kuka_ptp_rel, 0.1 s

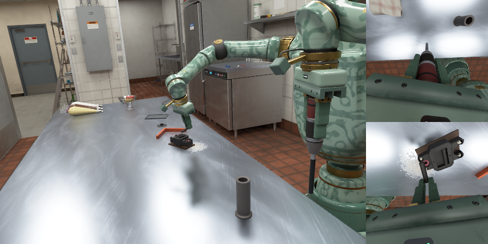R joints 109 48 -127 78 -105 94 -23, 501 -405 105, -25 -11 -96, 32 -95 3, 9. L joints 103 63 -78 108 144 -130 -102, 459 322 292, 1 0 -100, -28 -96 0, 34. Torso joints 291. Base. Camera 853 741 480, -26 -92 -28, -95 30 -8

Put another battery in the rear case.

R: PTP_REL {A1 -0.96, A2 -0.22, A3 -0.25, A4 -2.70, A5 0.61, A6 -0.25, A7 -4.45}
R: GRIP(0.0)
L: PTP_REL {A1 -0.01, A2 -0.05, A3 -0.01, A4 -0.06, A5 -0.02, A6 0.00, A7 -0.01}
L: GRIP(23.6)
